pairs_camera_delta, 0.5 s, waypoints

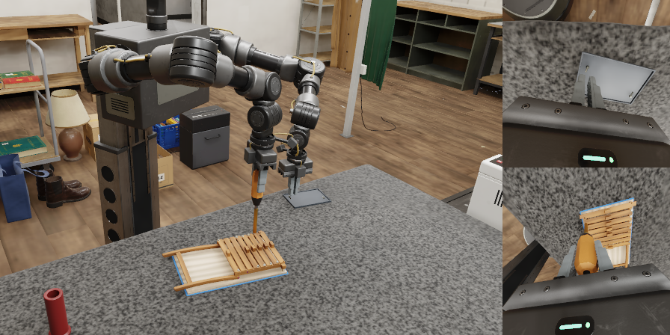R 19 50 1324, -8 90 43, 36 43 -83, 31. L 147 84 1634, -5 90 44, 92 -13 37, 7. Base. Camera 829, 5 -90 -44

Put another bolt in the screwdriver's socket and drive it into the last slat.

R: position x=+0 y=+6 z=+4 rotation rx=+0.0 ry=+0.1 rz=-0.1 grip=-31 | L: position x=-3 y=+16 z=+12 grip=+2 | base forward=+0 left=+0 turn_left=+0.0
